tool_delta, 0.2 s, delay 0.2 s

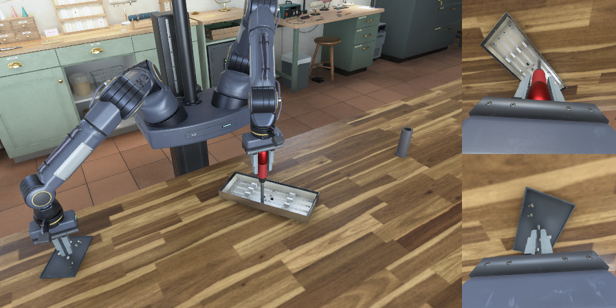R -513 715 668, -2 100 5, -92 0 -40, 7. L 63 584 846, -1 100 3, -95 0 -31, 35. Base. Camera 742, -3 53 85, 100 6 0

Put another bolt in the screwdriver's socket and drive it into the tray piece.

R500500511501500510501 L500500507500500500490 B500500500
